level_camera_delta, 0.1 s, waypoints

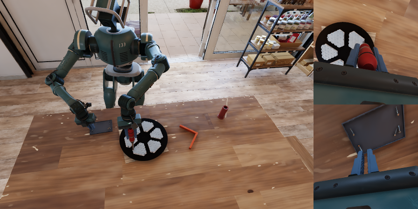R -384 928 600, 13 99 3, 99 -13 7, 9. L -101 762 447, 5 97 -25, -98 0 -21, 30. Base. Camera 983, 3 75 66, 100 -4 0

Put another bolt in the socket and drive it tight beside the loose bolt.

R495513496496488511501 L499499500500500500470 B500500500
